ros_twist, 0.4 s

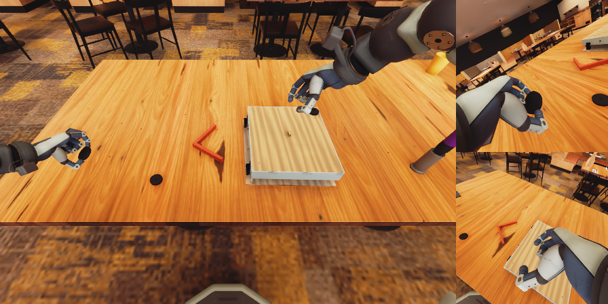R 496 -144 284, -27 52 -81, 96 5 -29, 32, tips 12 9 91, 13 70 91, 5 37 62, -8 34 56. L 483 392 131, 19 -45 -87, -96 8 -25, 23, tips 13 -15 90, 14 -63 91, 5 -38 53, -8 -36 47. Base. Head 0 50. Camera 130 1 564, 64 0 -77, 0 -100 0

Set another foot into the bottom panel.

right_twist: {linear: {x: 0.025, y: 0.132, z: 0.022}, angular: {x: 0.53, y: 0.38, z: -0.31}}
right_gripper: {position: 0.032}
right_thumb: {thumb_x: 0.000, thumb_y: 0.000, thumb_z: 0.000}
right_index: {index_x: 0.000, index_y: 0.000, index_z: 0.000}
right_middle: {middle_x: 0.000, middle_y: 0.000, middle_z: 0.000}
right_ring: {ring_x: 0.000, ring_y: 0.000, ring_z: 0.000}
left_twist: {linear: {x: 0.031, y: -0.164, z: 0.106}, angular: {x: -0.60, y: -0.28, z: -0.18}}
left_gripper: {position: 0.008}
left_thumb: {thumb_x: 0.000, thumb_y: 0.000, thumb_z: 0.000}
left_index: {index_x: 0.000, index_y: 0.000, index_z: 0.000}
left_middle: {middle_x: 0.000, middle_y: 0.000, middle_z: 0.000}
left_ring: {ring_x: 0.000, ring_y: 0.000, ring_z: 0.000}
cmd_vel: {linear: {x: 0.000, y: 0.000}, angular: {z: 0.000}}
head: {pan: 0.00, tilt: 0.00}
